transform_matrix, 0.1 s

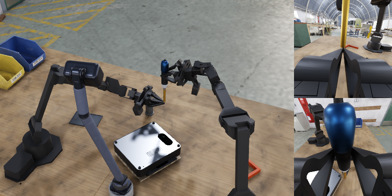R 407 -17 348, -8 94 -34, 100 9 0, 29. L 406 -8 185, 4 -100 -6, -100 -4 1, 2. Camera -810 -521 1282, 70 34 -63, 42 -91 -2
right matrix: -0.030 0.996 -0.081 0.407 0.342 0.087 0.936 -0.017 0.939 0.000 -0.344 0.348; gripper: 0.029
left matrix: 0.007 -0.999 0.036 0.406 -0.059 -0.036 -0.998 -0.008 0.998 0.005 -0.060 0.185; gripper: 0.002

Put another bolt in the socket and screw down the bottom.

right matrix: -0.028 0.996 -0.082 0.407 0.341 0.087 0.936 -0.016 0.940 -0.001 -0.342 0.348; gripper: 0.024
left matrix: 0.008 -0.999 0.036 0.407 -0.062 -0.037 -0.997 -0.008 0.998 0.006 -0.062 0.186; gripper: 0.000
